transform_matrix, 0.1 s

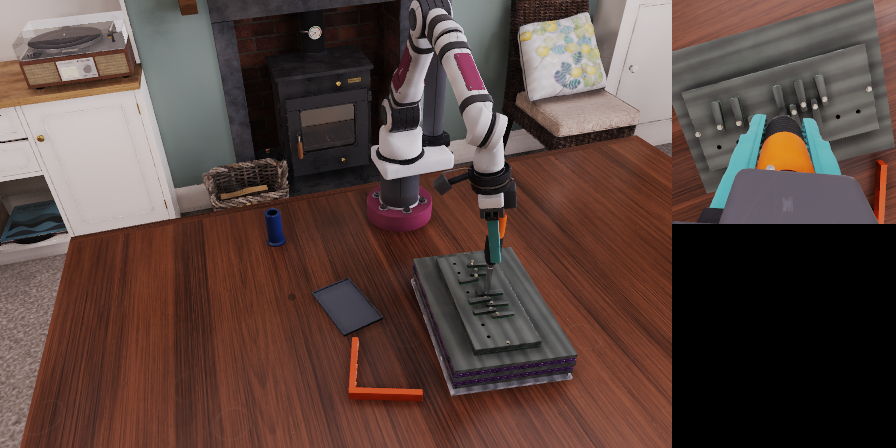R 434 29 962, 8 15 -98, 89 -45 0, 30. Camera 1127 -416 1604, -79 17 -59, 25 97 -5
matrix: 0.448 0.891 0.079 0.434 0.877 -0.455 0.155 0.029 0.174 0.000 -0.985 0.962; gripper: 0.030

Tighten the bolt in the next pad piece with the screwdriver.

matrix: 0.447 0.891 0.081 0.434 0.877 -0.454 0.156 0.029 0.176 0.002 -0.984 0.956; gripper: 0.000
